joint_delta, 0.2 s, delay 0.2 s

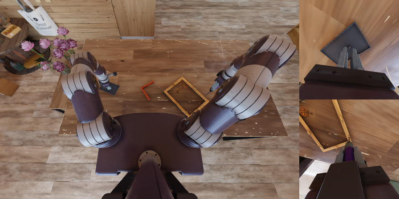R joints 39 30 40 76 1 33 -70, 385 -453 211, 0 1 -100, 50 -86 -1, 31. L joints 19 65 34 59 -6 22 95, 469 340 36, -1 4 -100, -94 -33 -1, 14. Torso joints 825. Base. Head 0 68. Camera 0 -1 915, 37 0 -93, 0 -100 0

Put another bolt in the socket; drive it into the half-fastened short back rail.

R500498500501500501500469 L504491505505473497522500 B500500500
